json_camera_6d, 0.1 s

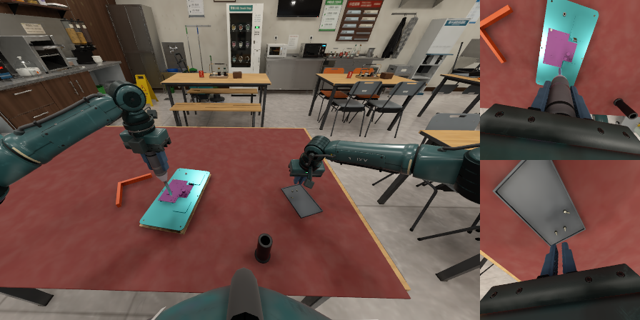R 239 85 655, 1 58 81, -100 -2 3, 10. L -254 18 497, 2 79 62, 99 8 -13, 36. Base. Camera 527, 0 -79 -61
{"right": {"position": [0.239, 0.085, 0.655], "rotation": [-0.034, 0.815, -0.579, -0.999, -0.021, 0.029], "gripper": 0.010}, "left": {"position": [-0.254, 0.018, 0.497], "rotation": [0.153, -0.611, 0.777, 0.988, 0.075, -0.135], "gripper": 0.036}, "base": [0.000, 0.000, 0.000]}

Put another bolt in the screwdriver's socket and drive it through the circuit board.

{"right": {"position": [0.242, 0.091, 0.661], "rotation": [-0.015, 0.830, -0.558, -1.000, -0.004, 0.021], "gripper": 0.010}, "left": {"position": [-0.257, 0.021, 0.499], "rotation": [0.141, -0.607, 0.783, 0.990, 0.077, -0.119], "gripper": 0.000}, "base": [0.000, 0.000, 0.000]}
